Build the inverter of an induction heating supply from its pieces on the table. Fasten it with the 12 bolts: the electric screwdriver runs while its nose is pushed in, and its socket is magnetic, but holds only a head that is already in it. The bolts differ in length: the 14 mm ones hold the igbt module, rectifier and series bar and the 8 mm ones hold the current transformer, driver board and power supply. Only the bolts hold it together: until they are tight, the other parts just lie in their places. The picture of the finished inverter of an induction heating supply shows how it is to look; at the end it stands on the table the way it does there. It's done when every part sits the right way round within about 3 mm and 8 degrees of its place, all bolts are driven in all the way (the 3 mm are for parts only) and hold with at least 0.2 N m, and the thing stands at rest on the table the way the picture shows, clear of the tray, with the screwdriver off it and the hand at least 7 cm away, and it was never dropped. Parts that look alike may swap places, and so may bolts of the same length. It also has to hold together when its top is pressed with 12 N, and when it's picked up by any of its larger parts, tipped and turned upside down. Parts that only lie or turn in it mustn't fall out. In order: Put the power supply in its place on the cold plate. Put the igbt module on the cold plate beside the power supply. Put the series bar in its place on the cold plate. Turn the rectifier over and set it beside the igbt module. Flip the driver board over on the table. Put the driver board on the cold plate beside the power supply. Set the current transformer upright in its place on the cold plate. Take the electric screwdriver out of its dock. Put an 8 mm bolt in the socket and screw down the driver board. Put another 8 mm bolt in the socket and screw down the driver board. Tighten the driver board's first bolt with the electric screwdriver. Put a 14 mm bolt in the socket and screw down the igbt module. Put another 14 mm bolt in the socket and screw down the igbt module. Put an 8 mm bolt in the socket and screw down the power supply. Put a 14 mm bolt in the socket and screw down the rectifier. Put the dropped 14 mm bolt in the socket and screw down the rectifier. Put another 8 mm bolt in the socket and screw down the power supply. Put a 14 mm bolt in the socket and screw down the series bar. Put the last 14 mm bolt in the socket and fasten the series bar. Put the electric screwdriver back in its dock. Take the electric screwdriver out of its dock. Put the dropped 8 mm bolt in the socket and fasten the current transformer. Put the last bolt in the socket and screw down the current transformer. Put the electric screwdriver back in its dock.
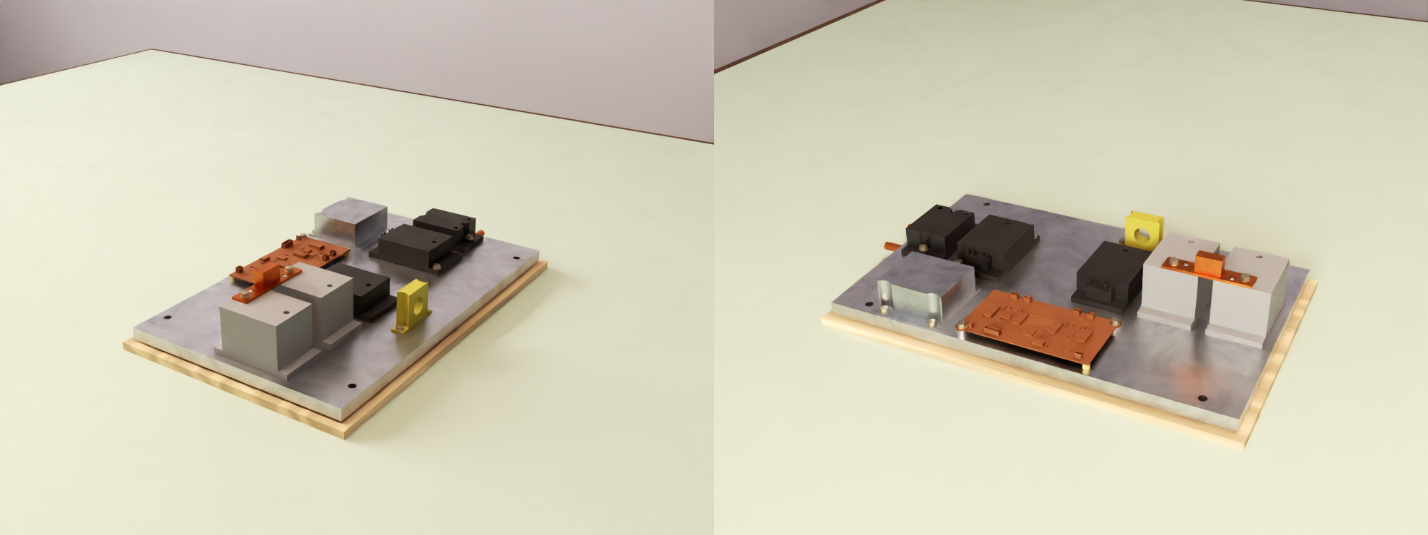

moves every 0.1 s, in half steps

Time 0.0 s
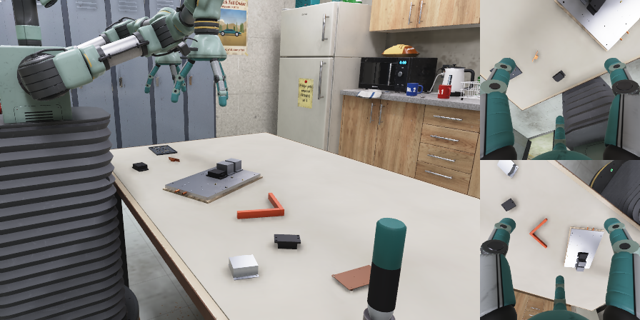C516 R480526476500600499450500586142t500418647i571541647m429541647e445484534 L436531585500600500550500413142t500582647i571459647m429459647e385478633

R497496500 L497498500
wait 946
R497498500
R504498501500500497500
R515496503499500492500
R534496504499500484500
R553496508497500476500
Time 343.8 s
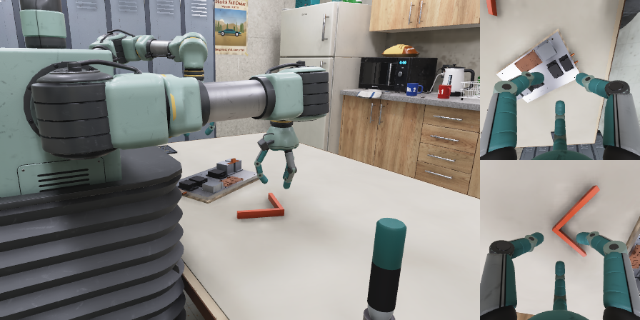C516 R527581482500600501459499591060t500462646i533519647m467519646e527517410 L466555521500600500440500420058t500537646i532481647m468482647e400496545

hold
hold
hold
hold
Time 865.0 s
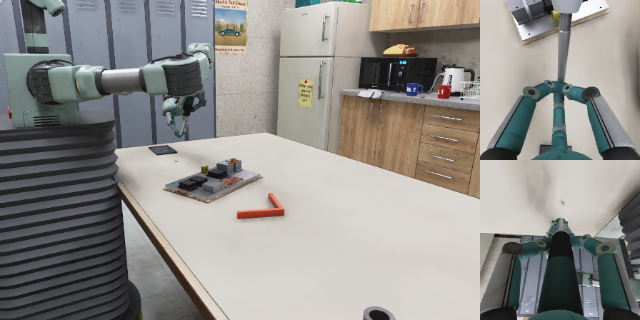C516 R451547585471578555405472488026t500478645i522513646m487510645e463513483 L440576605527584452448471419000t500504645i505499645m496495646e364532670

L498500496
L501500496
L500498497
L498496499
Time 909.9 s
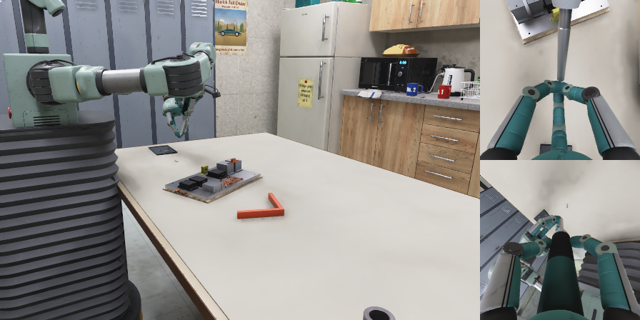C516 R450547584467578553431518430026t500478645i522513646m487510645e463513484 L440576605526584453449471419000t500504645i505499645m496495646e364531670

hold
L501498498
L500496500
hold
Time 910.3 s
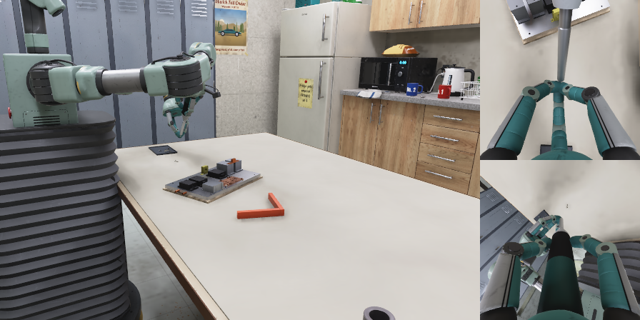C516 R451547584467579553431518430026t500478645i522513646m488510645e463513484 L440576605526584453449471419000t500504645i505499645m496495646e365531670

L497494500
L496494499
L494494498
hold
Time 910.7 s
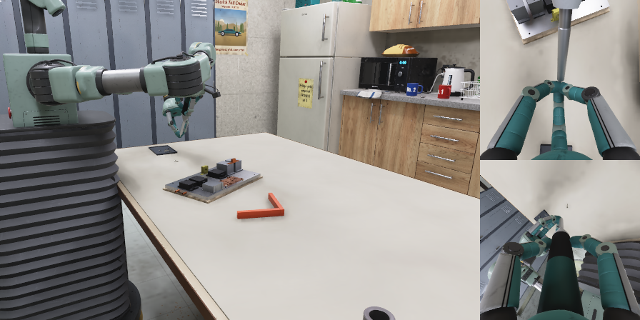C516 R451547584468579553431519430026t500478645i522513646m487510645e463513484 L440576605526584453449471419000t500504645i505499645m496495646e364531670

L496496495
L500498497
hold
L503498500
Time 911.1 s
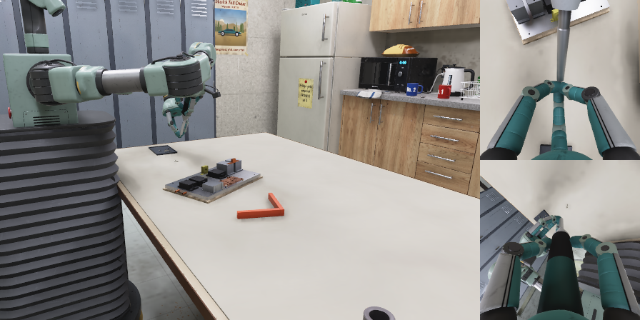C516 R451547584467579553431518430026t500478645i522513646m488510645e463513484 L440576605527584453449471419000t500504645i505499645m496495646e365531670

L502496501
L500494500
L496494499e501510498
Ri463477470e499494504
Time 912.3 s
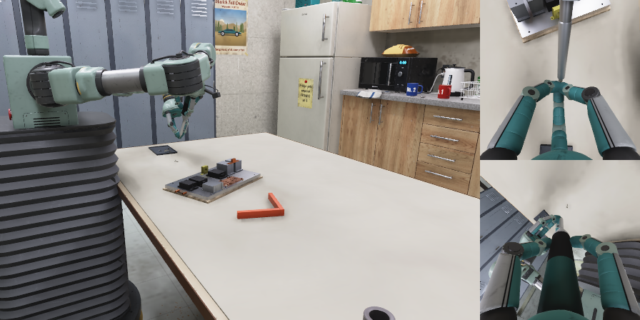C516 R450547584467579553431518430026t500478645i522513646m488510645e463513484 L439577606527584453448471419000t500504645i505499645m496495646e364533670

L479528529
L475530536
L476528534
L483518525
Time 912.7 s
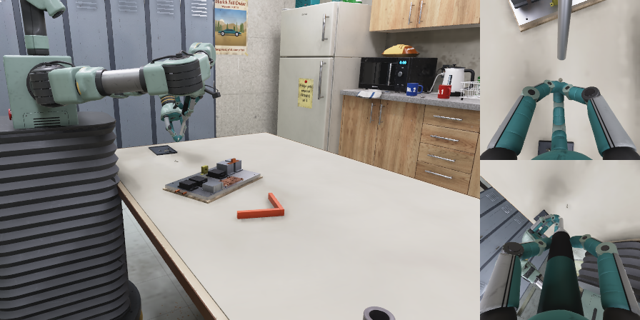C516 R450547584467579553431518430026t500478645i522513646m488510645e463513484 L436582611527584453449471419000t500504645i505499645m496495646e359536672

hold
hold
L497500500
hold
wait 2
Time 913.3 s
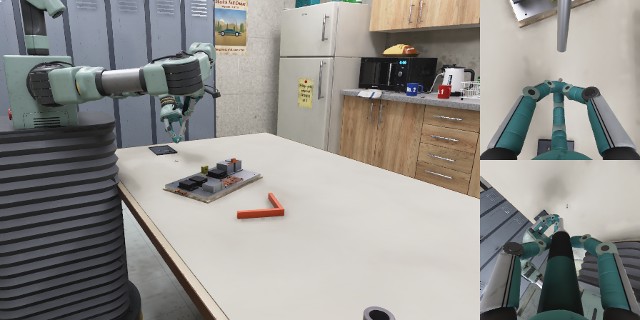C516 R450547584467579553431518430026t500478645i522513646m488510645e463513484 L436583612527584453448471419000t500504645i505499645m496495646e357537673

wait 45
R497496498500498497500 L498496499
R497496498505484489500 L502492494501502498500
R497496498511468478500 L505486486502502497500
R498496496515456472500 L511480478503504495500
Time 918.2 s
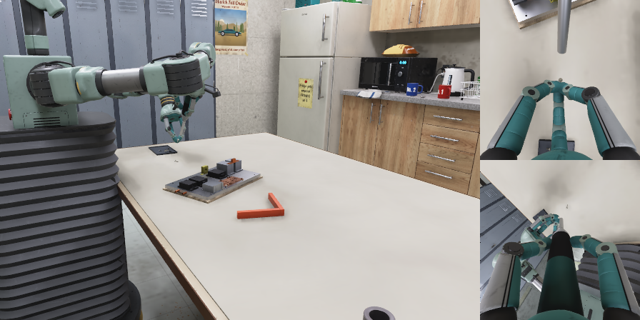C516 R450547584468579552437523426026t500478645i522513646m488510645e463512484 L436583612527584453448472420000t500504645i505499645m496495646e358536673

R498498496517450468500 L514476473505506493500
R498496496514462476500 L516472470505506493500
L515472472505506493500
R497496498 L513474478
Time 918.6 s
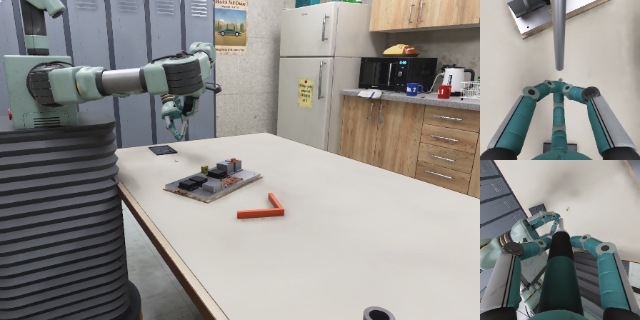C516 R450547584467579551458537417026t500478645i522513646m488510645e463512484 L439579608528584454445475421000t500504645i505499645m496495646e362534671

L509480484
L504486491
L501490496
hold
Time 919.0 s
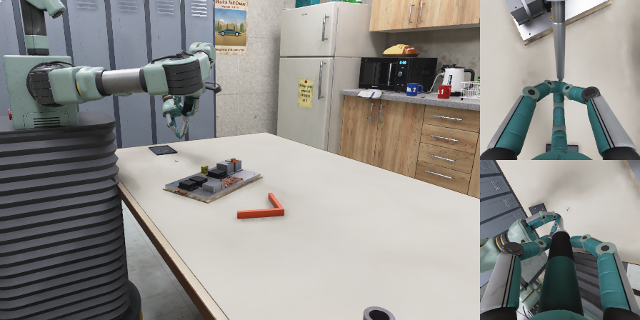C516 R450547583467579551460537416026t500478645i522513646m488510645e463513484 L440577606528584454444476421000t500504645i505499645m496495646e364533670

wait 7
Ri463476470
hold
hold
hold
hold
hold
hold
L497496498
L498494496
hold
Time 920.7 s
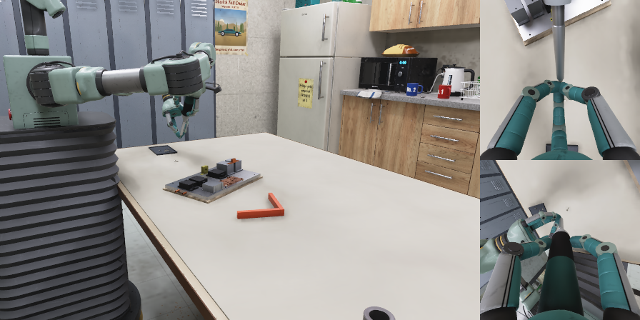C516 R450547583467579551460537417026t500478645i522513646m488510645e463513484 L440576606528584454444476421000t500504645i505499645m496495646e364533670

L498494496
L500494497
L500494497
hold
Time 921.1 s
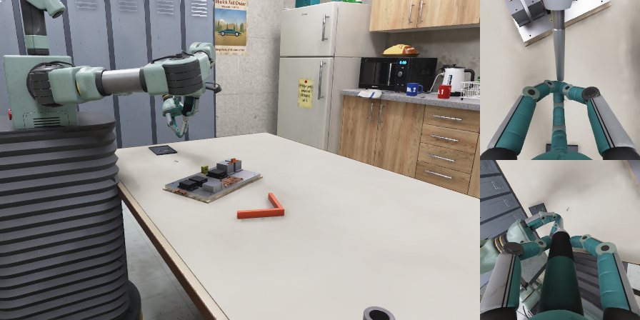C516 R450547583467579551460537417026t500478645i522513646m488510645e463513484 L440576605528584454444476421000t500504645i505499645m496495646e364532670

L498496496
hold
L500496497
L500496500
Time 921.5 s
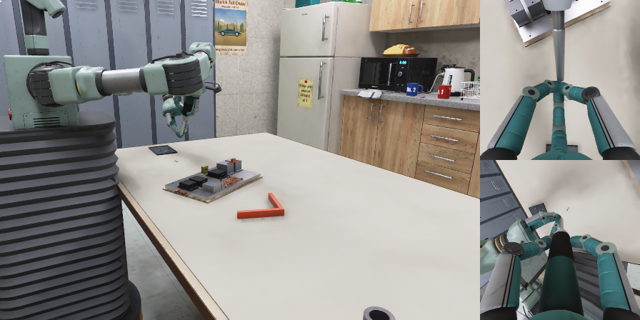C516 R450547583467579551460537417026t500478645i522513646m488510645e463513484 L440576605528584455444476421000t500504645i505499645m496495646e364532670

L499494502
hold
L496494499
hold
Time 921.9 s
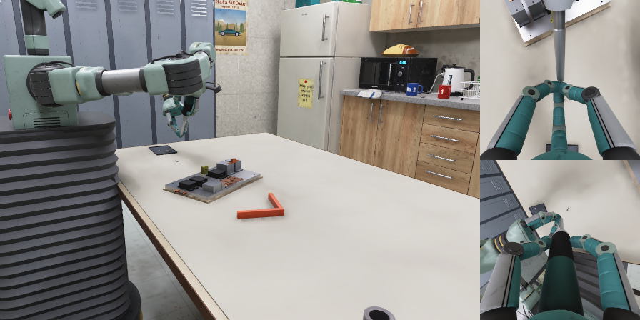C516 R450547583467579551459537417026t500478645i522513646m488510645e463513484 L440576605528584454444476421000t500504645i505499645m496495646e364532670

L495496497
hold
L498498496
L500498497
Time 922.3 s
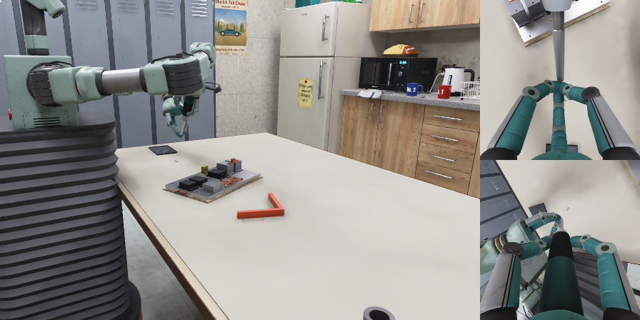C516 R450547583467579551459537417026t500478645i522513646m488510645e463513484 L440576605529584455444476421000t500504645i505499645m496495646e364532670

L501498498
L500496500
L499494502
L496494502
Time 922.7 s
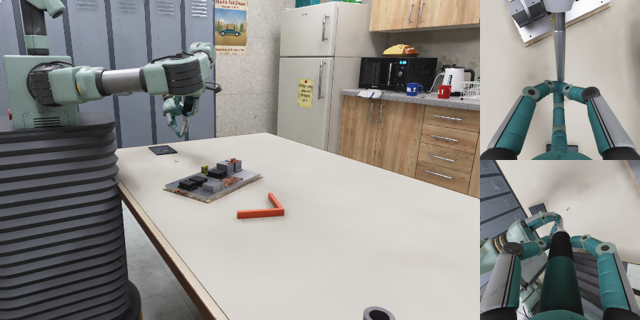C516 R450547583467579551459537417026t500478645i522513646m488510645e463513484 L441576605528584454444476421000t500504645i505499645m496495646e365532670

L494494501
hold
L497496498
L500496497
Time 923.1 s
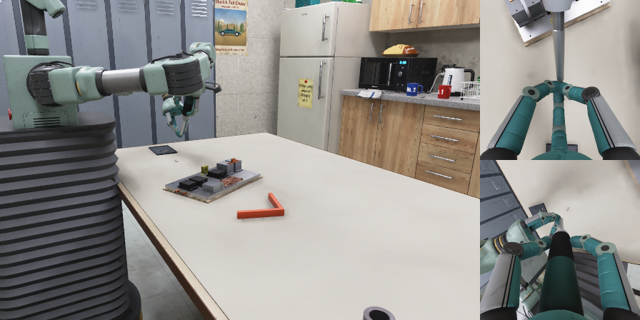C516 R450547583467579551460537417026t500478645i522513646m488510645e463513484 L440576605528584454444476421000t500504645i505499645m496495646e364532670

L501494496
hold
hold
L496498499
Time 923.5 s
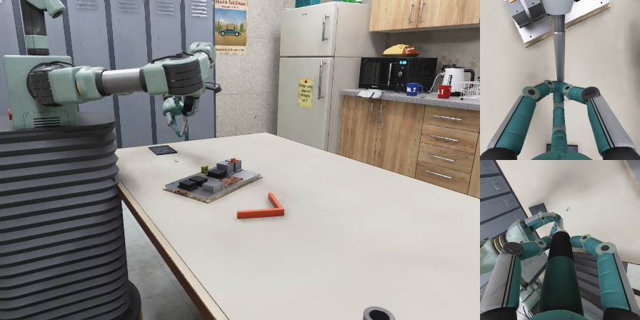C516 R450547583467579551459537417026t500478645i522513646m488510645e463513484 L441575605528584455444476421000t500504645i505499645m496495646e365532670

L493502503
L493508507
L491514509
L487520518
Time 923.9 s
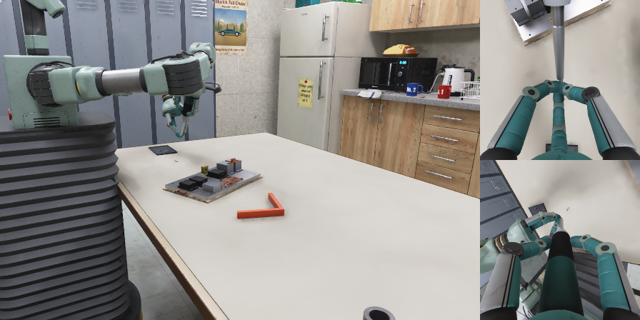C516 R450547583467579551460537417026t500478645i522513646m488510645e463513484 L440577606528584454444476421000t500504645i505499645m496495646e364533670

L483526527
L478528536
L476532537
L479524529
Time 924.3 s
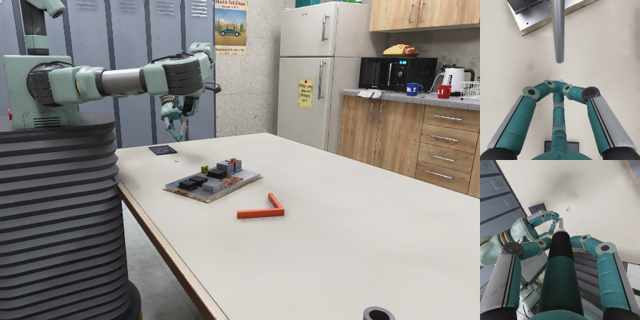C516 R450547583467579551460537417026t500478645i522513646m488510645e463513484 L437581610529584454444476421000t500504645i505499645m496495646e359535672

hold
hold
L497500500
hold
hold
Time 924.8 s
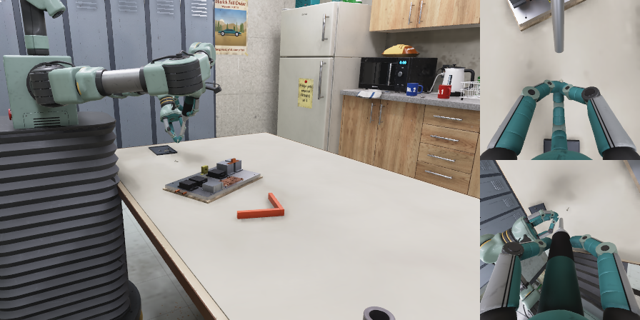C516 R450547583467579551460537417026t500478645i522513646m488510645e463513484 L436583613528584454444476421000t500504645i505499645m496495646e357536673

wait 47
R498496499499502502500 L500496497
R498494499494514508500 L501490491498496503500
R497494500492522514500 L507482483498494506500
R497494500494520513500 L512476476498492510500
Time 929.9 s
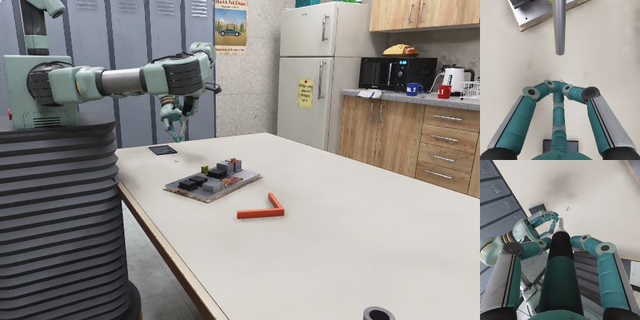C516 R450547584467579551454534418026t500478645i522513646m488510645e463513484 L437582612528584454445475420000t500504645i505499645m496495646e358536673

L513472470496490512500
L515470469495490514500
L513472470496490512500
R497496498 L509476477
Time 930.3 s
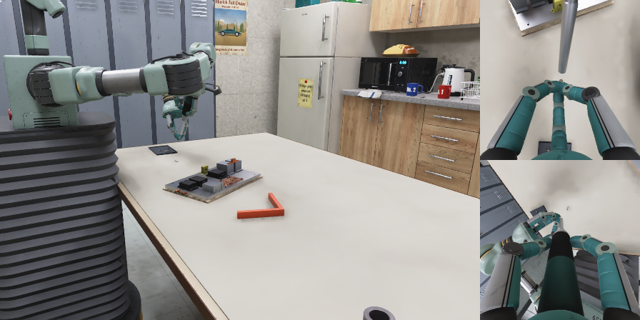C516 R450547584467579552449531420026t500478645i522513646m488510645e463513484 L439579608525585454451470418000t500504645i505499645m496495646e364533670

L506480485
L501488491499500502500
L499490494
L498494499
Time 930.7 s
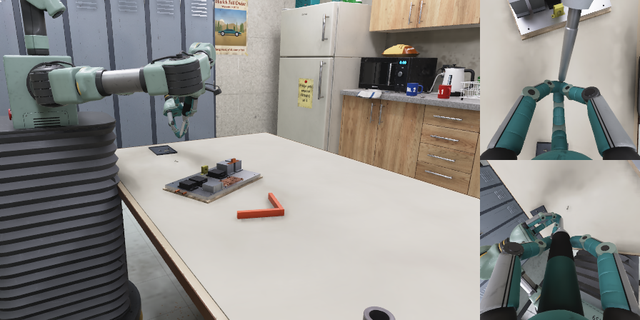C516 R450547584467579552449531420026t500478645i522513646m488510645e463513484 L440576605523585454453468418000t500504645i505499645m496495646e366532669

hold
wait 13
L497496498
hold
L498496496
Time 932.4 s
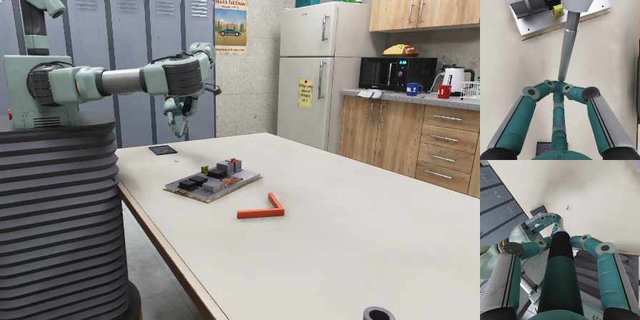C516 R450547584467579552449531420026t500478645i522513646m488510645e463513484 L440576605523585453453468418000t500504645i505499645m496495646e366532669

L498494496
hold
L498494496
hold
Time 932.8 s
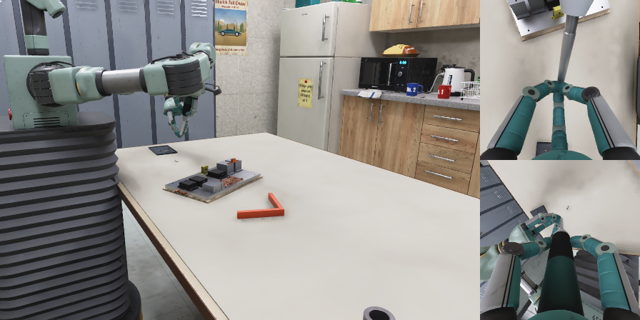C516 R450547584467579552449531420026t500478645i522513646m488510645e463513484 L440576605523585453453468418000t500504645i505499645m496495646e366531669

L500496497
hold
hold
L497496500
L496496499
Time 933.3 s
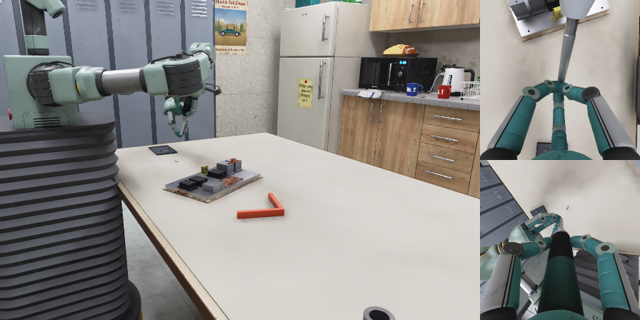C516 R450547584467579552449531420026t500478645i522513646m488510645e463513484 L440575605523585453453468418000t500504645i505499645m496495646e367531669

hold
L495496497
L497498498
L498498496
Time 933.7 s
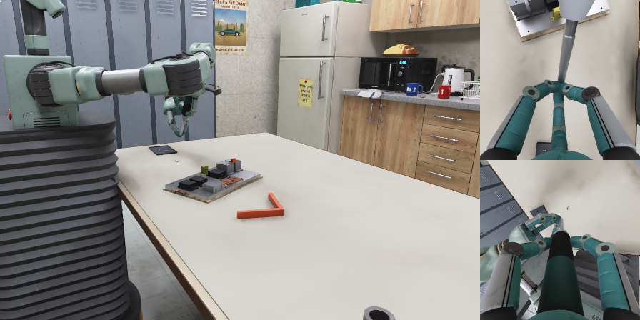C516 R450547584467579552449531420026t500478645i522513646m488510645e463513484 L440575604523585453453468418000t500504645i505499645m496495646e367531669

L500500497
L500498500
Rt499528484 L500498503
L498496503
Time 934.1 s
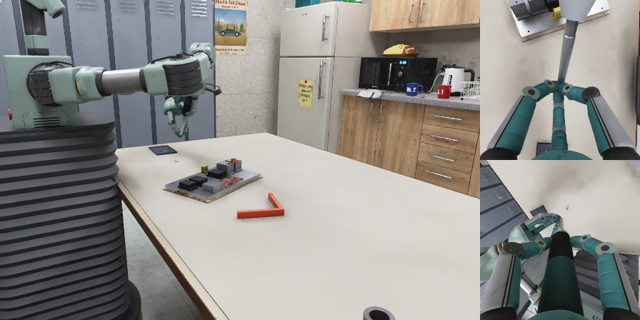C516 R450547584467579552449531420026t500478645i522513646m488510645e463513484 L440575604523585453453468418000t500504645i505499645m496495646e367531669

L496496502
L494496501
L494496498
L495498497
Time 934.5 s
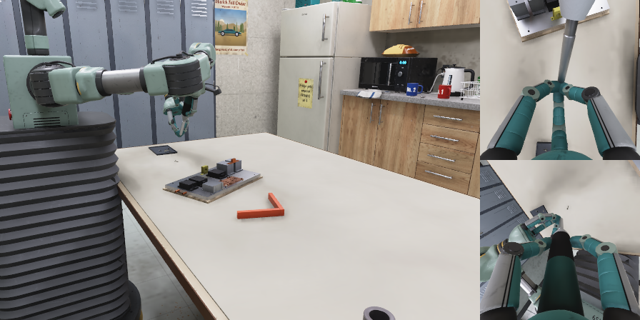C516 R450547584467579552449531420026t500478645i522513646m488510645e463513484 L440575605523585453453468418000t500504645i505499645m496495646e366531669

hold
L500498497
hold
L501496498
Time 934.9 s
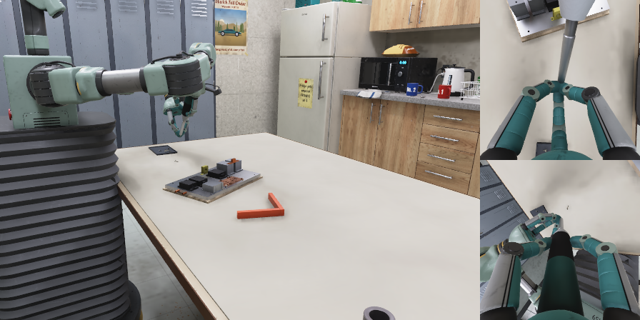C516 R450547584467579552449531420026t500478645i522513646m488510645e463513484 L440575604523585453453468418000t500504645i505499645m496495646e367531669

hold
hold
L497498500
L496502502
L494506505
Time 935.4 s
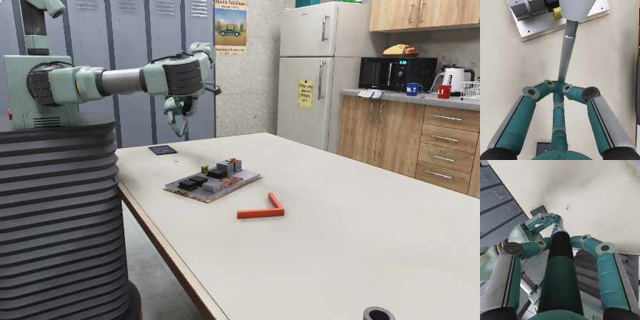C516 R450547584467579552449531420026t500478645i522513646m488510645e463513484 L440575604523585453453468418000t500504645i505499645m496495646e367531669

L491512509
L487518515
L483524525
L480528532
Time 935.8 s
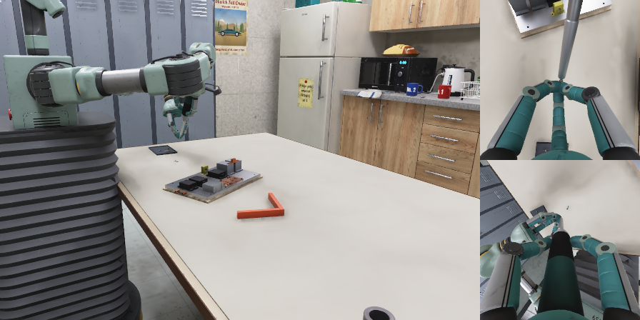C516 R450547584467579552449531420026t500478645i522513646m488510645e463513484 L439577606523585453453468418000t500504645i505500645m496495646e365533670

L476530537
L480524532
L486516520
hold
